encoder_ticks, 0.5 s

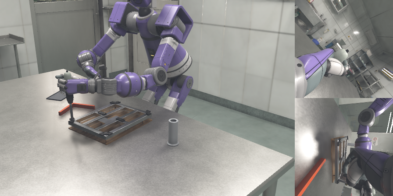R joints 60 31 -45 110 62 -46 -86, 525 23 99, 76 31 -57, -38 92 0, 0, tips 17 39 106, 19 52 108, 6 44 70, -10 41 63. L joints 70 13 -11 61 100 -36 10, 731 90 220, 25 -97 4, -97 -25 -5, 0, tips 35 -64 103, 21 -38 67, 6 -38 67, -9 -34 61. Torso joints 385. Base. Camera 1412 1287 636, -67 -65 -35, -69 72 -1
2730,2403,1540,3299,2752,1521,1072,0,17,39,106,19,52,108,6,44,70,-10,41,63,2846,2198,1920,2739,3191,1643,2163,0,35,-64,103,21,-38,67,6,-38,67,-9,-34,61,385,0,0,2048

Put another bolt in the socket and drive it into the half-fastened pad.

2731,2402,1539,3297,2753,1521,1071,0,18,41,106,19,50,107,6,44,71,-10,41,63,2842,2193,1930,2729,3203,1636,2145,0,35,-66,102,22,-46,57,5,-47,58,-11,-43,52,385,0,0,2048
